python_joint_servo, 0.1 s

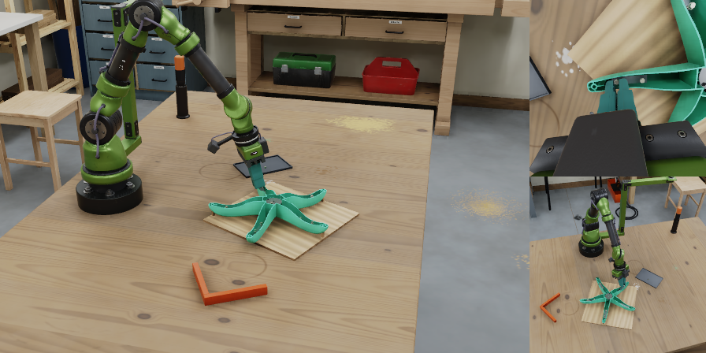R joints -9 22 5 122 -2 28 -30, 377 105 48, 19 12 -97, 53 -85 0, 6. Camera 789 -1380 809, -23 87 -44, 97 25 -1
arm.servo_j([-0.157, 0.377, 0.086, 2.136, -0.032, 0.485, -0.524])
arm.gripper.move(0.006)

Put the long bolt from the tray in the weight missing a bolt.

arm.servo_j([-0.151, 0.382, 0.088, 2.135, -0.029, 0.483, -0.530])
arm.gripper.move(0.000)
